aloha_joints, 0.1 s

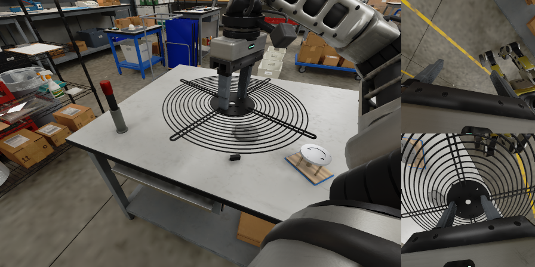R joints 109 74 -79 118 -70 113 -140, 332 -323 1046, -1 0 -100, -13 99 0, 57. L joints 133 63 -118 116 -69 92 15, 369 277 1005, -1 0 -100, -55 -83 1, 110. Torso joints 348. Base. Head -38 40. Camera 107 -53 1231, 60 -48 -64, -62 -78 0
[2.317, 1.106, -2.059, 2.027, -1.200, 1.610, 0.265, 1.00, 1.896, 1.300, -1.377, 2.057, -1.228, 1.972, -2.436, 0.52, 0.348, 0.000, 0.000, 0.000, -0.672, 0.697]

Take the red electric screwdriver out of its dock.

[2.286, 1.043, -2.042, 1.995, -1.189, 1.584, 0.246, 1.00, 1.904, 1.359, -1.363, 2.081, -1.216, 1.995, -2.427, 0.62, 0.348, 0.008, 0.000, -0.101, -0.672, 0.697]
